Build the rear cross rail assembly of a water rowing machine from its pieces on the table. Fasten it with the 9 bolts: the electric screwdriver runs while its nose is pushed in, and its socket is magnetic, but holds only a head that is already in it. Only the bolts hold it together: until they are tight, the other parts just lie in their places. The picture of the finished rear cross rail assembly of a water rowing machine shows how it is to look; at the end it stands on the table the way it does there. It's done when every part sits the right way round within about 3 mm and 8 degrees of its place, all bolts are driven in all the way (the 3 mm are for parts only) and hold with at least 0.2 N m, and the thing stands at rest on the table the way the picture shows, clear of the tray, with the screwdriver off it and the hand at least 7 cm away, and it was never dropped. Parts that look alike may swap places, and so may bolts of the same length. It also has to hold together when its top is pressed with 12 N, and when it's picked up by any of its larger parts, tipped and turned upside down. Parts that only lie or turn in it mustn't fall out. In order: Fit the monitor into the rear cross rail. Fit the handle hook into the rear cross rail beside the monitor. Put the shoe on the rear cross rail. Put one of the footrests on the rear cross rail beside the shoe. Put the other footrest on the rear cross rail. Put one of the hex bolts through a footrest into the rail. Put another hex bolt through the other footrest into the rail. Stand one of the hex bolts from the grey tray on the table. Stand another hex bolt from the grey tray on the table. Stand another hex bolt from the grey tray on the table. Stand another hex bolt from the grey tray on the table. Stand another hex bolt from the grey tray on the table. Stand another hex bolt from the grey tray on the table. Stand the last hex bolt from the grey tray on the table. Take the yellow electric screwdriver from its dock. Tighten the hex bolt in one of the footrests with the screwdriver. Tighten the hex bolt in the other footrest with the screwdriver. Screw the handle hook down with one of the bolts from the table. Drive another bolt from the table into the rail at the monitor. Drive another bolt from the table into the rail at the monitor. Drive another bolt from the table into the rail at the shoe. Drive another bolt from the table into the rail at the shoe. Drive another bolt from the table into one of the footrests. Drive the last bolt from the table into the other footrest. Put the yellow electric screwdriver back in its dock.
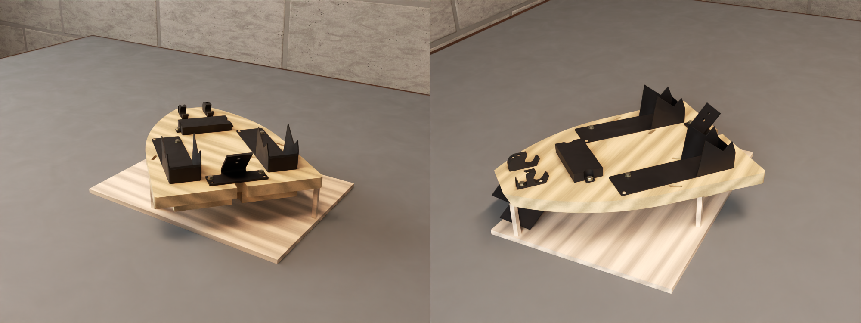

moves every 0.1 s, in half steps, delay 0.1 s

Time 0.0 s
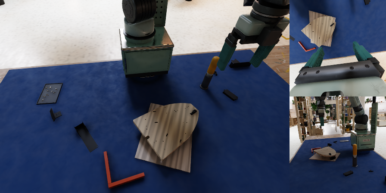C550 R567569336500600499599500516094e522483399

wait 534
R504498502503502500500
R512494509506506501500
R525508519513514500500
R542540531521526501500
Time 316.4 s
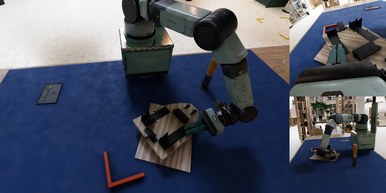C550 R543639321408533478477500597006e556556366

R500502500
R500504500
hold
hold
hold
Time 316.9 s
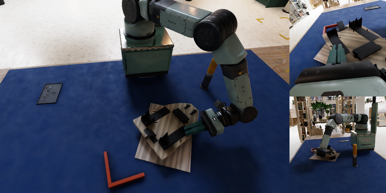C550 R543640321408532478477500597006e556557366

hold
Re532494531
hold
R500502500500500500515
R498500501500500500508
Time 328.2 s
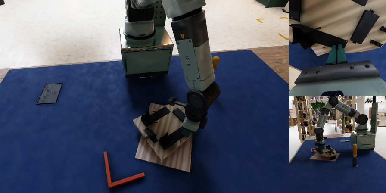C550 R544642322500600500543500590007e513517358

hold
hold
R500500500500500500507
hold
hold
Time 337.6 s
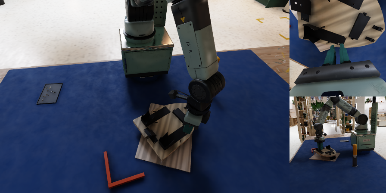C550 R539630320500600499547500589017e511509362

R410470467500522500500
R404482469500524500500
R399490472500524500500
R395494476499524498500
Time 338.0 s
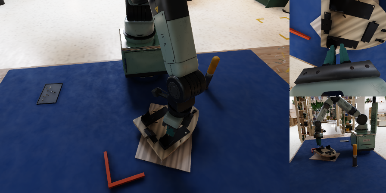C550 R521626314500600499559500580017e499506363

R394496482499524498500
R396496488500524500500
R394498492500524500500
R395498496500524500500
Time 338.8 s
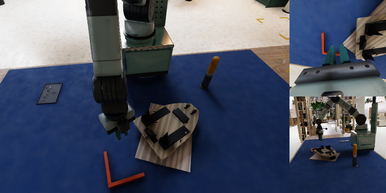C550 R473625312501600498585500553017e475505367

R396500520500524500500
R399502524500524500500
R398500529500524500500
R400500535500524500500
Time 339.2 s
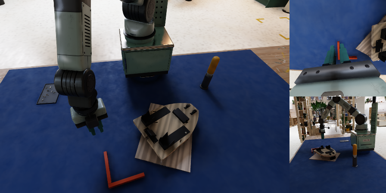C550 R451625318501600498593500537017e464505371

R401500540500524500500
R403500541500524500500
R405500547498524501500
R407502553498524501500
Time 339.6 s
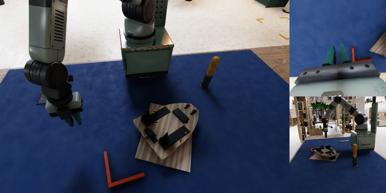C550 R431626327500600497598500520017e454505377

R412502557500522500500
R412500559500524500500
R417498560500524500500
R418500564500522500500
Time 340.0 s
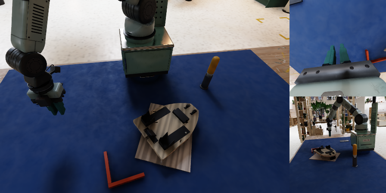C550 R414626338500600497600500505017e445505384

R422500569500522500500
R423500573498524501500
R428500577498524501500
R430500583500524500500
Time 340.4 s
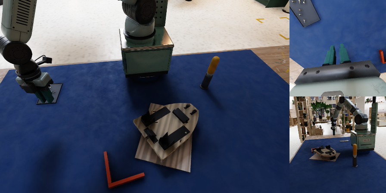C550 R396626356499600496599500485017e437505393

R436502581500522500500
R439506584498522501500
R441508590498524501500
R447510591500524500500
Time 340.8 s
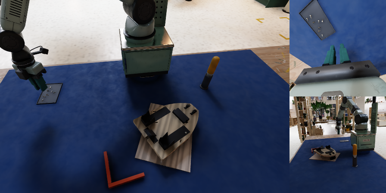C550 R384627372498600495596500471017e431506403

R451516590500524500500
R457524590500522500500
R461534592500522500500
R467546584498520501500
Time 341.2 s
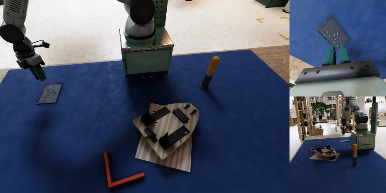C550 R375632392498600496589500455017e424510413

R477566564498516501500
R485582545500510500500
R493578521
R497562510
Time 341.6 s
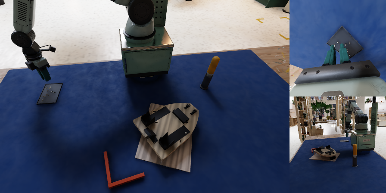C550 R371647402498600495585500448017e416520417

R500534500
R500514500
hold
R500500500
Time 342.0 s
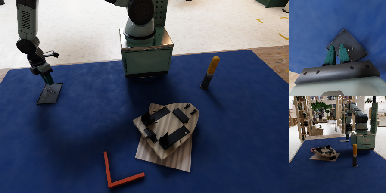C550 R371652402497600495586500448017e414524417

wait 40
R500500500500502500494
R500504497
R502510493
R502516493
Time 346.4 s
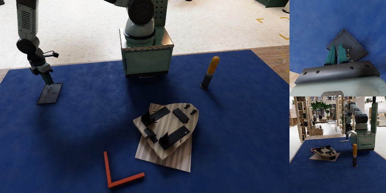C550 R371652402497600495585500448011e414524416

R502518496
R502516499
R500516500
R500514500
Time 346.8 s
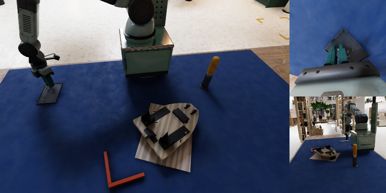C550 R371656401497600495585500448011e413527415

R500512500501498502489
hold
R500502500500500500500
hold
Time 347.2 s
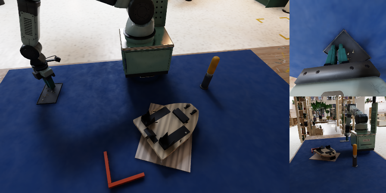C550 R371658401497600496586501448007e413528415

hold
hold
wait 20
R500494500
R500478500
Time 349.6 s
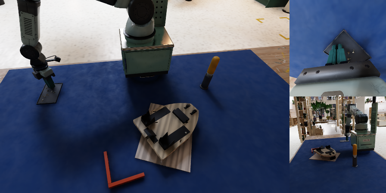C550 R371657401497600496585500448006e413528415

R500454500
R502428496
R507412487502504499500
R519412470506508495500
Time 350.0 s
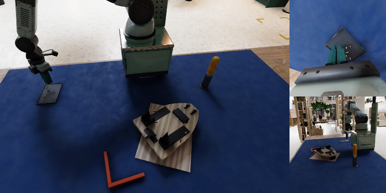C550 R372643400497600496585501447006e418517415

R531424452509512493500
R542440434513518490500
R551456426514520489500
R558468421514520489500
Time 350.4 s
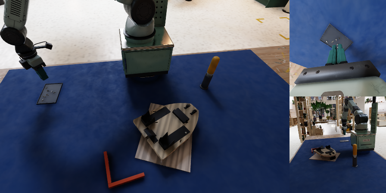C550 R381630387503600504578500437006e429509402

R561476422514522489500
R566484422514524486500
R571490426514524486500
R575492428513524484500
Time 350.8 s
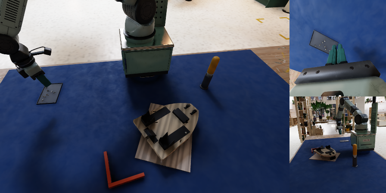C550 R394626371513598513566501425006e437509389

R581494428512524483500
R583496434512524483500
R587498439512524483500
R588498443511524481500e516512475
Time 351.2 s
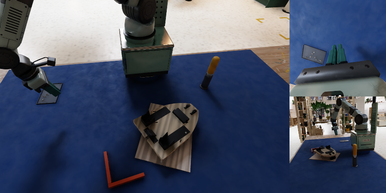C550 R415625356530594519550502413006e443512379

R592496445510524480500
R594496449508524481500
R595498453508524481500
R599498458507526479500
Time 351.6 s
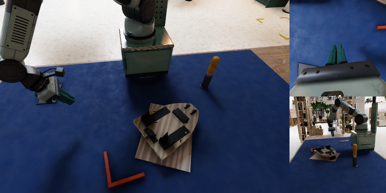C550 R433624346544588518536502407006e447513375

R601496464505526478500
R602496468505526478500
R606496470505526478500
R604496474503526478500
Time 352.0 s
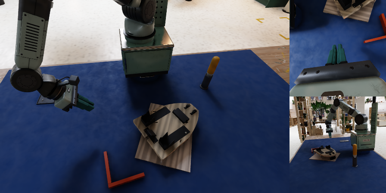C550 R455624339560579512517502401006e450513372

R604496480500526477500
R607496484500528477500
R609496490501528476500
R607496497499528476500
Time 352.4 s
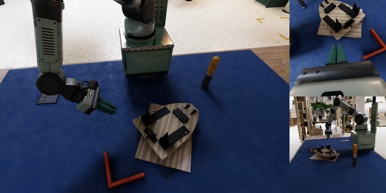C550 R481623335575566498495502400006e451512372

R606496503496528475500
R606494508496530475500
R601496512494530477500
R600500518494530477500
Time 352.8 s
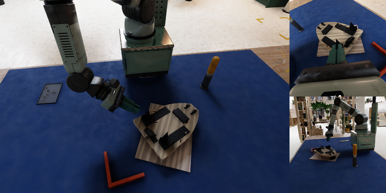C550 R504623337583551478474501403006e447514374

R595506524491528476500
R593512531490528477500
R587522533490528477500
R570542531491524482500
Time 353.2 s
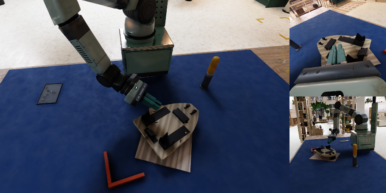C550 R523626344584535459455502411006e436530373

R551558526492520486500
R528562516
R509550505
R500528500
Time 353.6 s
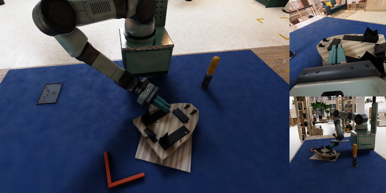C550 R529637346583530452450501414006e434552367

hold
hold
hold
hold
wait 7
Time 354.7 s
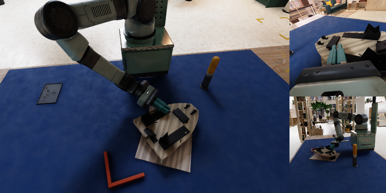C550 R529638346583530452450501414006e434552367

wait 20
R498500501
R497502502503500500500
R497504502506500501500
hold
hold
hold
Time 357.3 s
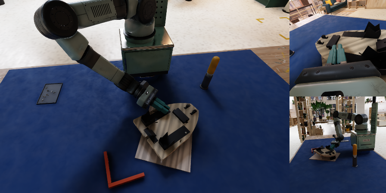C550 R528638347583532453450503414006e434552367

hold
Re508496494
hold
hold
hold
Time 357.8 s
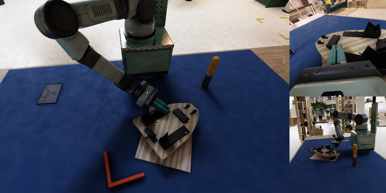C550 R528638347583532453450503414006e435551366

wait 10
R500502500
hold
R500502500
R500502500
R500502500
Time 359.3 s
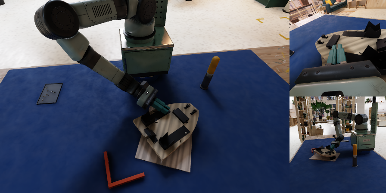C550 R528639347583532453450503414006e435552366

R500502500
R500502500
R500502500
R500502500
